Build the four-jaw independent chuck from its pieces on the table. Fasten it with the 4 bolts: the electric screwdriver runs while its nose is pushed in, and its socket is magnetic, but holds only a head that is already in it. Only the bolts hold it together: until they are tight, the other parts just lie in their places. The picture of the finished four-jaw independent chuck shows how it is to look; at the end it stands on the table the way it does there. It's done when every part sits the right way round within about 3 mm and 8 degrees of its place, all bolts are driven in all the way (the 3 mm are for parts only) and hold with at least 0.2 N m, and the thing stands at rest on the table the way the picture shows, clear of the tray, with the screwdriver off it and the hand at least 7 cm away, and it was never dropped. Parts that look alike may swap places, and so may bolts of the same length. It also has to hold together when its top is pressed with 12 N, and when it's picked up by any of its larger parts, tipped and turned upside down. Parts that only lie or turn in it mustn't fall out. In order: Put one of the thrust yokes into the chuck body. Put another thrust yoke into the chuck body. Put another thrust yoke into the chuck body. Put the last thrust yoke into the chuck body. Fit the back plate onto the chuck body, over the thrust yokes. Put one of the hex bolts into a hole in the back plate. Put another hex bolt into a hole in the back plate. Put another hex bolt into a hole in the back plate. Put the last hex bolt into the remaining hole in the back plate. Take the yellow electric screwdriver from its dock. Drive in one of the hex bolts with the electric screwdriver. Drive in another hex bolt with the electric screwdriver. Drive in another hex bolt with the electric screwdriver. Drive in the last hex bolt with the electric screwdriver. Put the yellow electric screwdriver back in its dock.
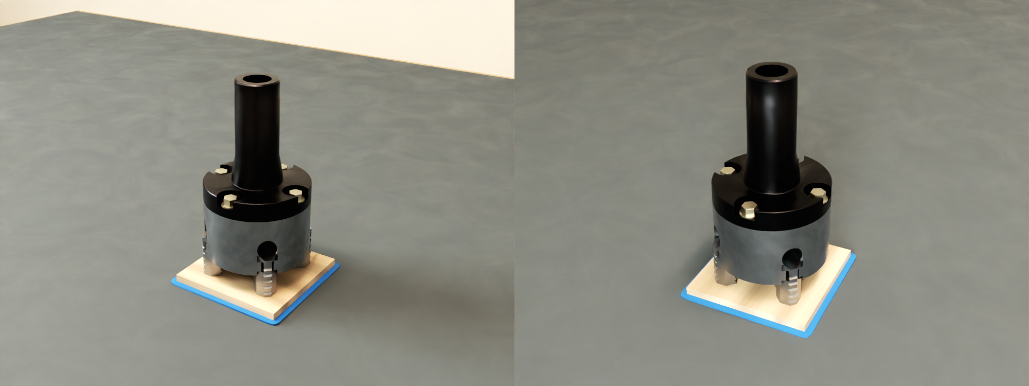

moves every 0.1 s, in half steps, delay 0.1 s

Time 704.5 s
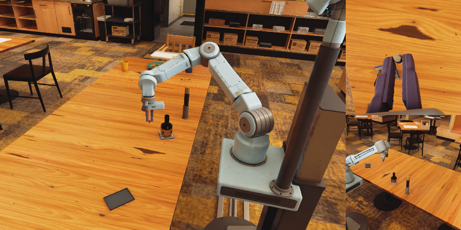C530 R474670529503598480401501487010e546592561

R534504604480498497500
R535510602480498497500e541540534
R531522595482498498500
R528534591480498497500
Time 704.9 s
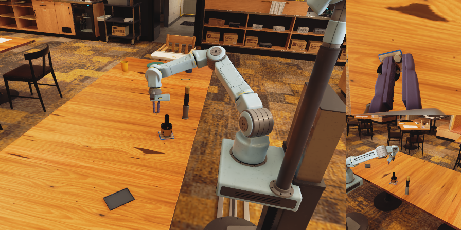C530 R481670551505594466401500486010e557600570

R525546582480498497500e506558524
R525558577482498498500
R524566573482498498500
R522566568482498496500
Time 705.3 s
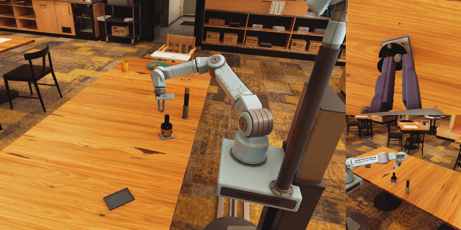C530 R487680571508587452401500484010e559613575

R519562554482498496500e476572506
R517556536482496498500
R515548516482496498500
R507534498484498496500
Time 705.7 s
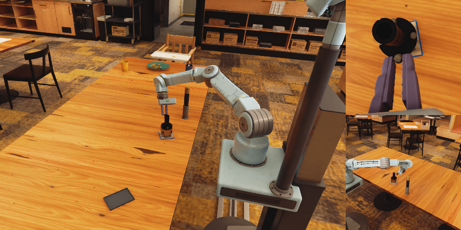C530 R492694583511579439402500482010e555628577

R505522491489500496500
R502514490492500499500
R500506494496500500500
R501504496
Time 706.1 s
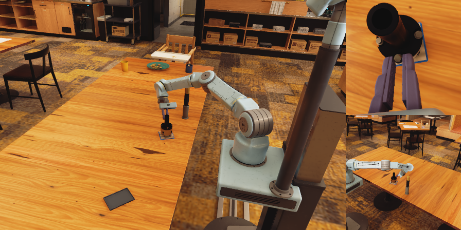C530 R493699582513573432402500482010e552634577

hold
R500500500
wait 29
R500502500
R501504498
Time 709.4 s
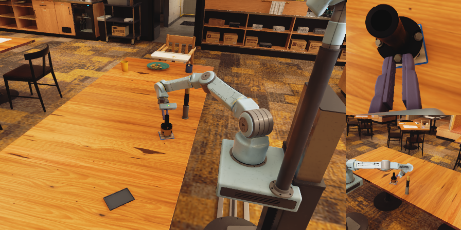C530 R493700581513572432402500482010e552635577

R501506498
R500508500
R497508501
R497508501
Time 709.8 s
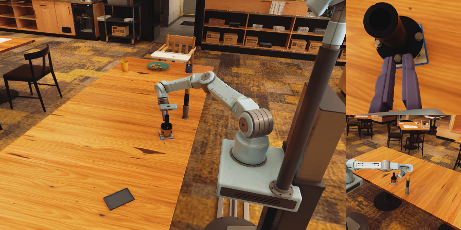C530 R493701581513572432402500482010e552636577

R500506500
R502506501498500499500
hold
R500500500500500500500
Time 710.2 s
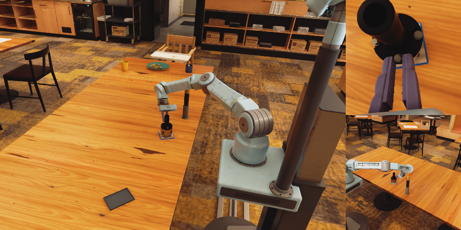C530 R493702581513572431402500482010e551637576

hold
hold
hold
hold
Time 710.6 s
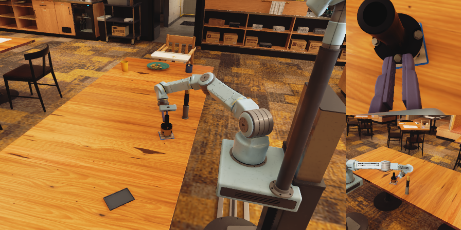C530 R493702581513571431402500482010e551637576

hold
hold
hold
hold
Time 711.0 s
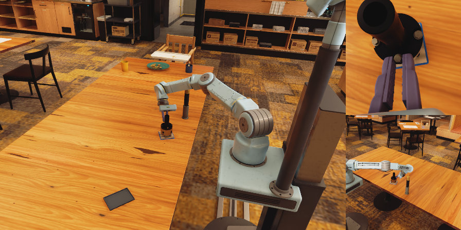C530 R493702581513572431402500482010e551637576

hold
hold
hold
hold
hold
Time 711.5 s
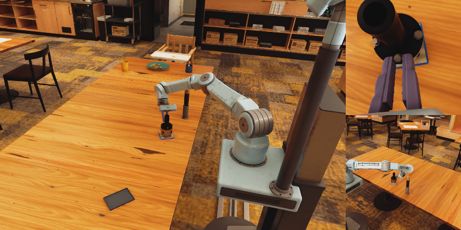C530 R493702581513572431402500482010e551637576

hold
hold
hold
hold
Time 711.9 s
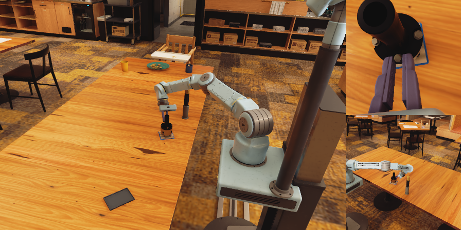C530 R493702581513572431402500482010e551637576

hold
hold
hold
hold
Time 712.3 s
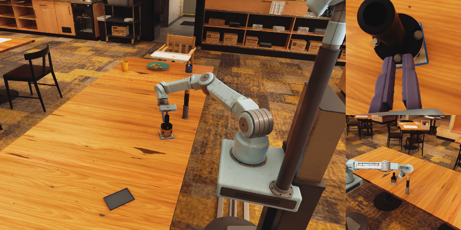C530 R493702581513572431402500482010e551637576

hold
R500502500
hold
hold
R502502501
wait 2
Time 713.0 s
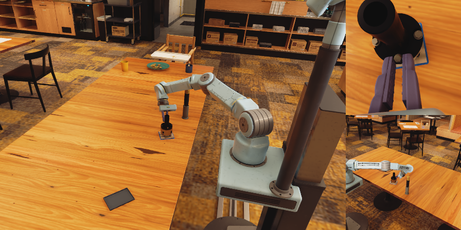C530 R493702581513571431402500482010e551637576

R502502501
hold
hold
R499502502
R497502501
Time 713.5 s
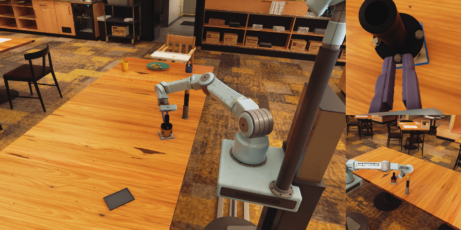C530 R493702581513571431402500482010e552637577

hold
R496500499
hold
hold
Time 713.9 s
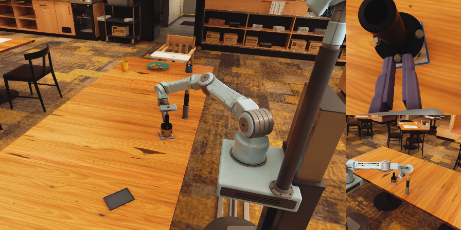C530 R493702582513571431402501481010e551637576

R499500497
R499502497
R501502498500500500500
hold
